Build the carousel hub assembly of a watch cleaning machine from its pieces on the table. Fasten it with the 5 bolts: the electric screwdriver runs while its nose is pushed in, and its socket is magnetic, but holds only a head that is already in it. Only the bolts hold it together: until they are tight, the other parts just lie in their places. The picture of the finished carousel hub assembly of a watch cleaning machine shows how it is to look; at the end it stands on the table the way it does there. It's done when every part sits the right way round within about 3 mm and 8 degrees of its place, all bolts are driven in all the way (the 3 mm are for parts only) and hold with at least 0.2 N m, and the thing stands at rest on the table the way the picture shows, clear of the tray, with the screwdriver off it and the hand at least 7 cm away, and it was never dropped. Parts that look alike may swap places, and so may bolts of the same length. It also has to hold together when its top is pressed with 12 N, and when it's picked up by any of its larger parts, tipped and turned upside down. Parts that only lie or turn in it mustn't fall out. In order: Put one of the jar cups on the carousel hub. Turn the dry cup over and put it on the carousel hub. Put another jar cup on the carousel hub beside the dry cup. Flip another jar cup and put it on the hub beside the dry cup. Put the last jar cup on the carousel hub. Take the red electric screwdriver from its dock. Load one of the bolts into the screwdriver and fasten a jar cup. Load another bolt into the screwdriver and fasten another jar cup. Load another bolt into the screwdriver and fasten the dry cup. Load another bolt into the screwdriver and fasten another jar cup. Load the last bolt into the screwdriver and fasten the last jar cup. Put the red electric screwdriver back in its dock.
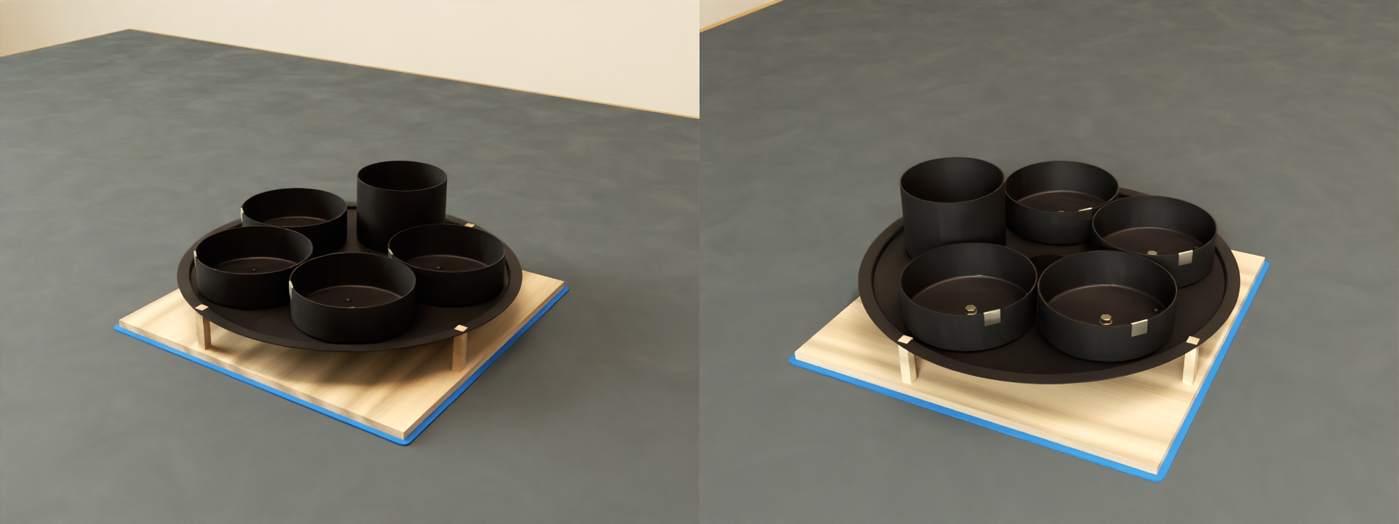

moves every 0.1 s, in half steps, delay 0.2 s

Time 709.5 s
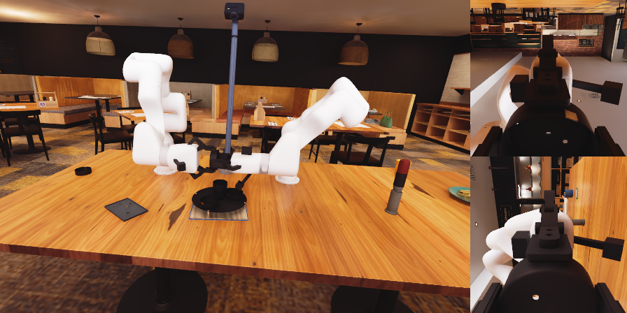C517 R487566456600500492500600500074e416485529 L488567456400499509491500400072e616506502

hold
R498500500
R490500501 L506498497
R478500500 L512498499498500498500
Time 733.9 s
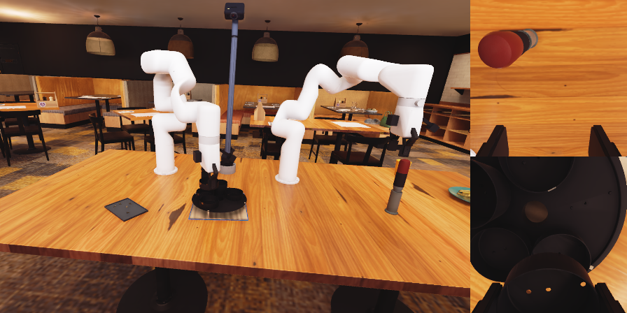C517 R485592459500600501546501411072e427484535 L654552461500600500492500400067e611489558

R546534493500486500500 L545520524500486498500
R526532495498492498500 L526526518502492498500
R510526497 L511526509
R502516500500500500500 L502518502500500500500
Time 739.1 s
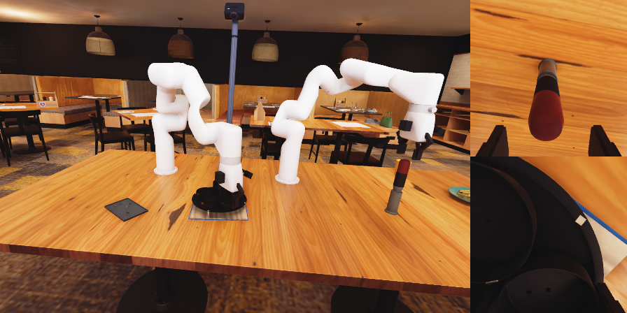C517 R501609457500600499561499421072e438493521 L671558470500600500509500400067e613490559

R498502502
R498502500
hold
R500502500
hold
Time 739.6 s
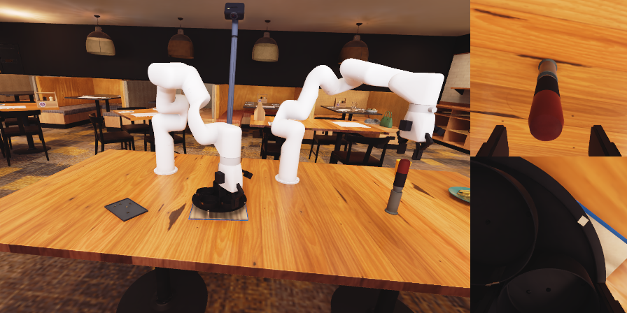C517 R501609457500600499561499421072e437493521 L671558470500600500509500400067e613490559

R502502500
hold
R500502500
hold
R498504500
R498506502
R496506502
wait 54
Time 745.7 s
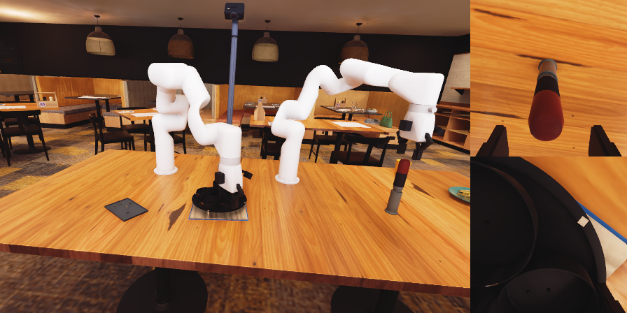C517 R501610457500600499561499421072e438493521 L671558470500600500509500400067e613490559

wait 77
L500502500
L500508500
L500518500
L500532500e511508507
L498542502
L498546504
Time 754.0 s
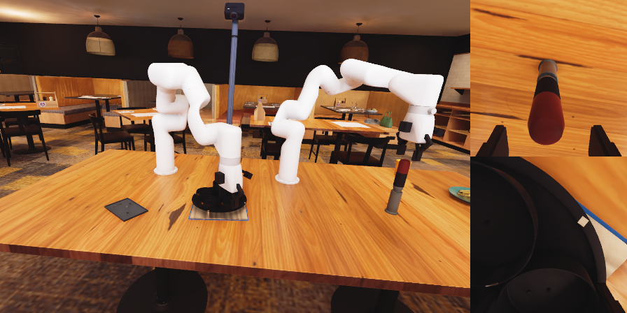C517 R501610457500600499561499421072e438493521 L671560470500600500509500400067e614490559

L498544502
L498538502
L498526500
L498516498
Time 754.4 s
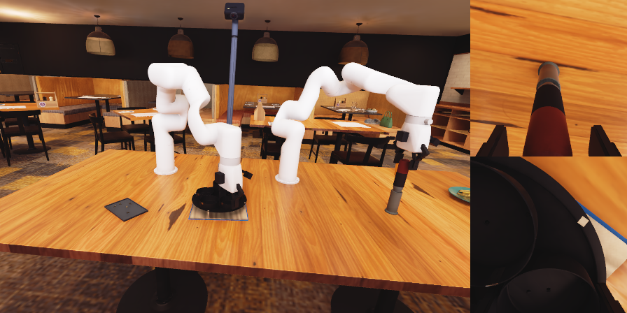C517 R501610457500600499561499421072e438493521 L671569471500600500509500400067e616492560

R498506502500500500514 L500506498498500500460
L500502500498500500460
L500500502500498500460
L500500500
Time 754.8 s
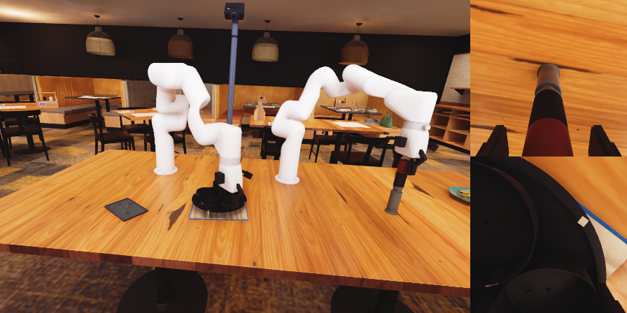C517 R501610457500600499561499421072e437493521 L670573470500600500509500400067e616492560

R500498498 L500500500500500500460
L502500500500500500460
L500500500500500500460
hold
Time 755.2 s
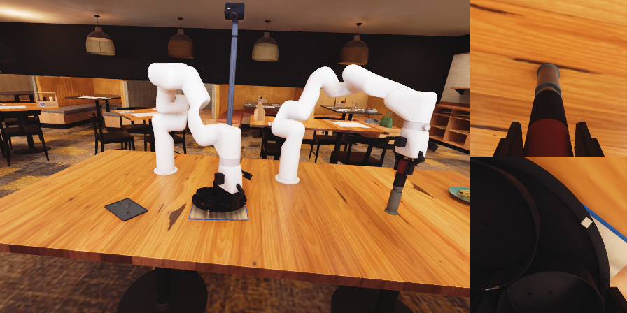C517 R501611458500600499561499421086e438493521 L670573471500600500510500400040e616492561

hold
hold
R502496500 L500496500
R502488500 L500488500
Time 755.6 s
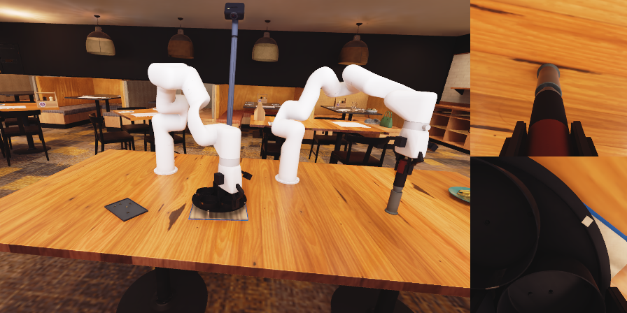C517 R501611457500600499561499421087e438493521 L670573471500600500510500400037e616492560

R500472500500498500500 L500468500
R492456501500492500500 L500442498
R478446498500480500500 L502416496e490492499
R455446496502462498500 L500400498
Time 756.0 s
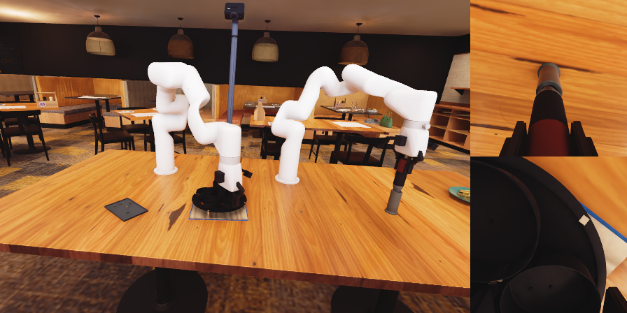C517 R501608458500600499562499421087e437492522 L670571471499600500510500400037e615491561

R431450493502444496460 L496392500500502500500
R410460485501426494460 L484400498500506500500
R396474486501410494460 L469414493500512500500e487492493
R392484487499408492460 L450436483502520500500
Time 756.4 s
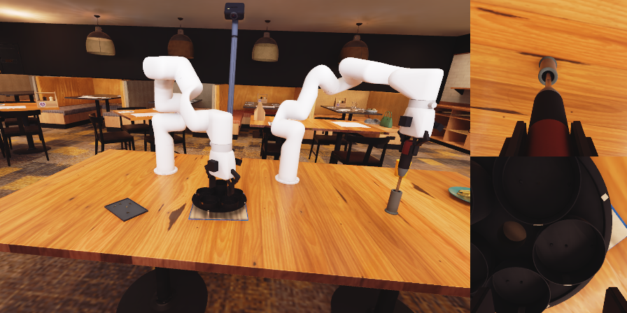C517 R492596457502600499580497441086e429487529 L670552470500600500509500400037e612489560

R394488488497408492460 L431458475500526500500
R396494488495408492460 L413478470500532500500e497502510
R396500486495410492462 L407490475500536500500
R392504487493408491500 L397490474500538500500
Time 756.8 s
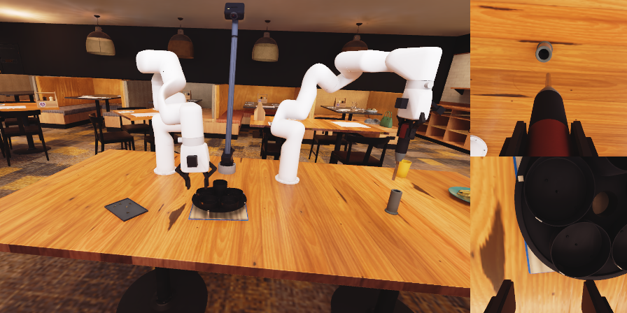C517 R469592454508600501600492506052e420482537 L659537467500600499495499400037e609488560

R392510489491410491500 L393490476500538500500e507506507
R390514487489408491500 L389492479500540502500
R390520487489406489500 L390492481500538502500
R390528487489406489500 L388490481500540500500e508502495
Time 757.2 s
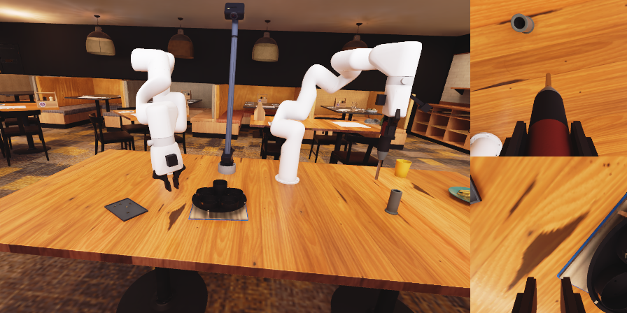C517 R446592451514599502573488567016e416481540 L638536462500600500468500405037e610489563

R396536486487412489500 L394492486500538500500
R410542487487420489500 L391494491500538502500e509502489
R427550491487436493500 L385496495500540500500
R457552496491458495500 L389496499500540500500e506500483
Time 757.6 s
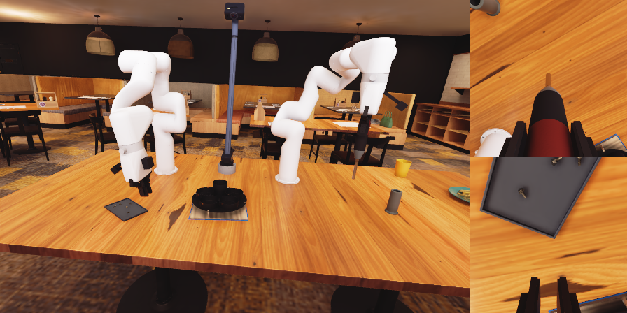C517 R423598448520598505513493599014e411482535 L614534458500600500442500419037e611489563

R474550499496476496500 L391492499500540500500
R490538499498488500500 L396492502500538500500
R498526498 L394490504500538500500e497494474
R502514500498500500500 L392492507500538500500
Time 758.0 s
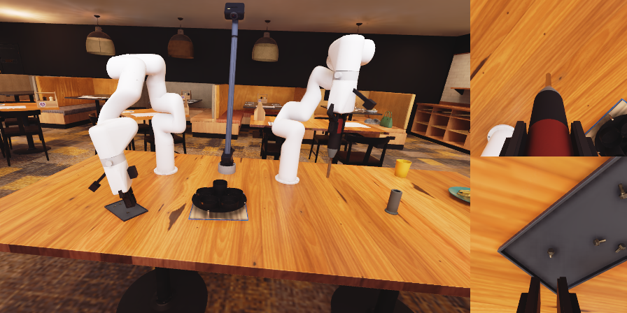C517 R412609447523597506478499598014e406486527 L589534457500600500420500440037e612489559

L388492507500540500500
L392492509500538502500e487488465
R500498500 L391492513500538502500
L393490517500538500500
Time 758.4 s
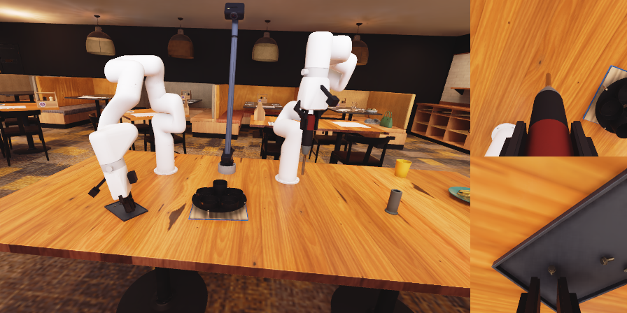C517 R411613447522597505476500597014e406487525 L566533459501600500406501466037e610487553

L392490521500540500500e471486469
L392490523500538500500
L390494525500538500500
L392492527500540500500
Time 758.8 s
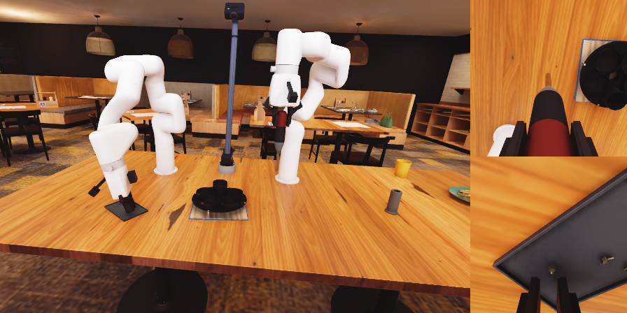C517 R411613447522597505476500597014e406487525 L542531462500600500400500495037e605484546

L400490528500538502500e457490476
L408490529500534502500
L418492528500530500500
L440496522500522500500
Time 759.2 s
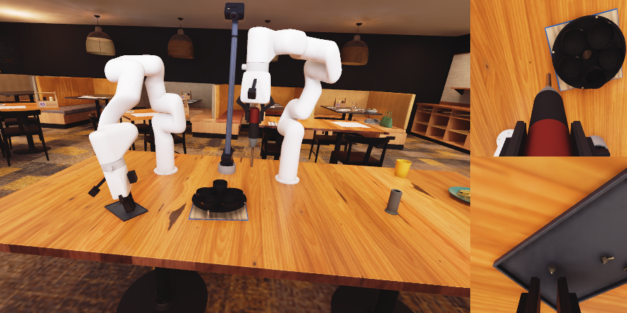C517 R411613447522597505476500597014e406487525 L519530468500600500403500524037e595481541

L461496514498514502500
L484496504500506502500
L494496501500502500500
L502498498
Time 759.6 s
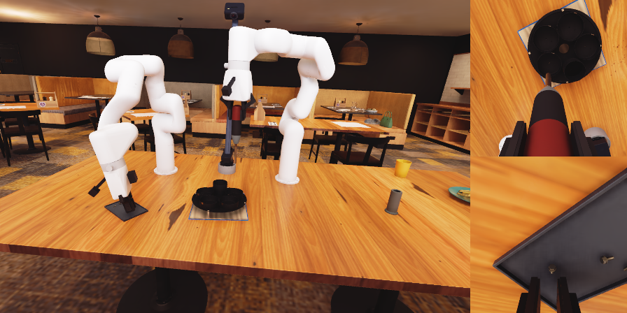C517 R411613447522597505476500597014e406487525 L505529473500600500409500541037e587480539

hold
hold
hold
hold
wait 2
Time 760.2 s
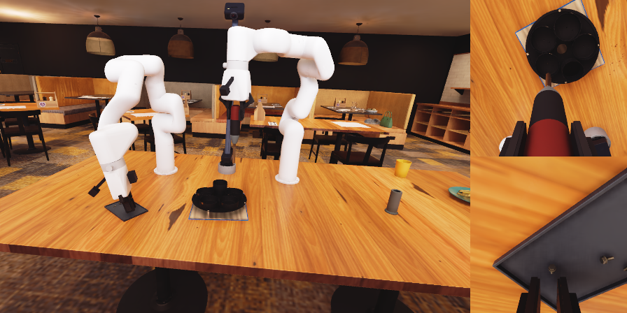C517 R411613447522597505476500597014e406487525 L504529473500600500409500542037e587480539

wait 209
R502502502
R502504504
R505504506
R505502506
R502504502
R500508500
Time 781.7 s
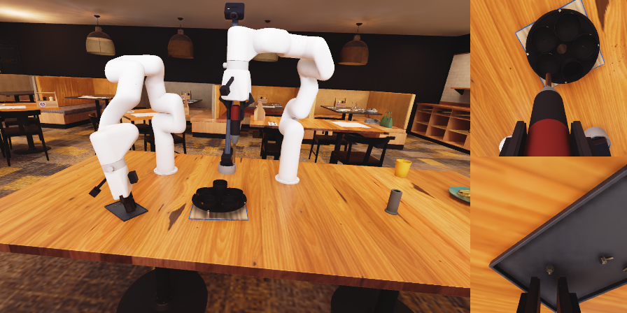C517 R412613447522597505477500597014e406487525 L504529473500600500409500541037e587480539

R500508500
R500506500
R500504502
R500504502
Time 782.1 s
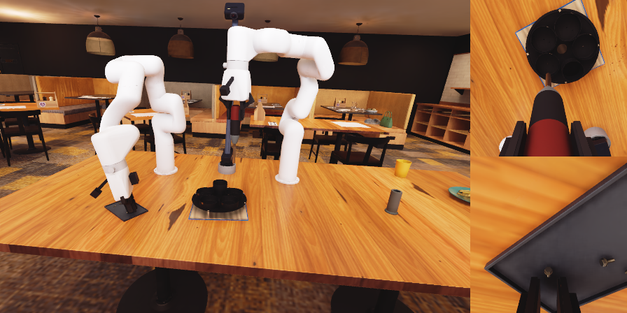C517 R412614448522597505476500597014e406487524 L504529473500600500409500541037e587480539

R500504500
R500506500
hold
R500506500500500500493
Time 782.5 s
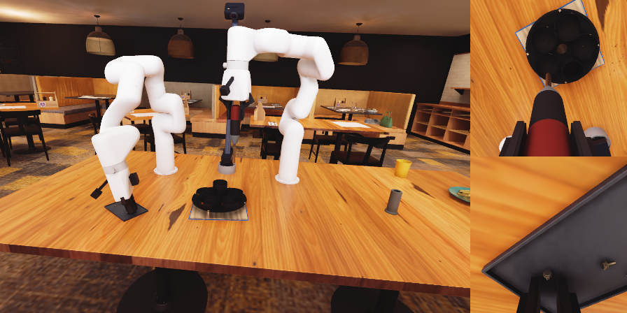C517 R412615448522597505476500597014e406487524 L504529473500600500409500541037e587480539

R500506500500500500493
R500506500500500500493
hold
hold
R500500502500500500495
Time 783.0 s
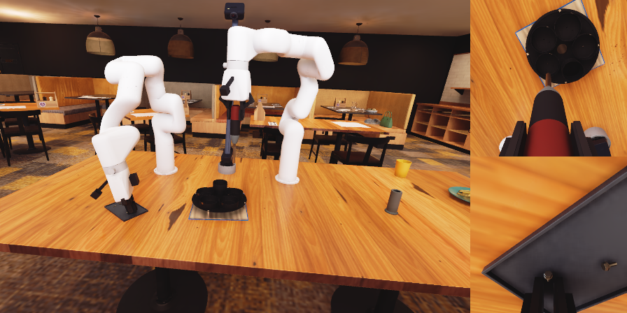C517 R412616448522597505477500597005e406487524 L504529473500600500409500541037e587480539

hold
hold
R500506500
hold
